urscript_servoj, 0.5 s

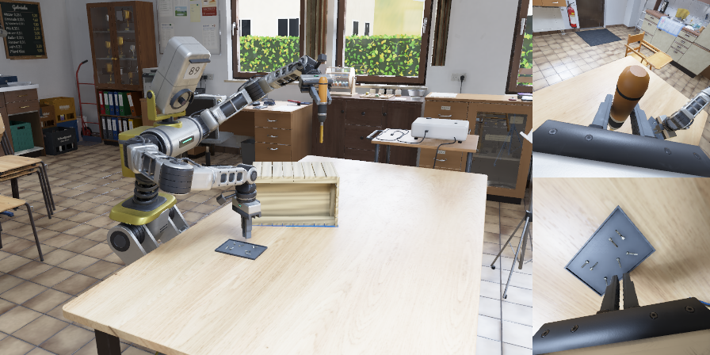R joints 89 43 -102 114 -96 79 -157, 388 -148 43, 0 0 -100, -76 65 0, 8. L joints 126 33 -103 64 -37 57 -32, 592 91 464, 43 -74 -51, -86 -50 0, 30. Torso joints 322. Base. Camera 846 -1460 662, -27 92 -29, 96 28 0
servoj([1.5594, 0.7507, -1.7783, 1.9965, -1.6701, 1.3739, -2.7484]) # right
rq_move(238) # right
servoj([2.2053, 0.5777, -1.8008, 1.1087, -0.6392, 1.0029, -0.5629]) # left
rq_move(185) # left
set_torso([0.322])
set_base([0.000, 0.000, 0.0000])

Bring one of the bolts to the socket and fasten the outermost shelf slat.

servoj([1.5109, 0.7772, -1.8168, 2.0196, -1.7413, 1.3333, -2.7918]) # right
rq_move(235) # right
servoj([2.2068, 0.5785, -1.8007, 1.1099, -0.6392, 1.0027, -0.5619]) # left
rq_move(254) # left
set_base([0.000, 0.000, -0.0002])
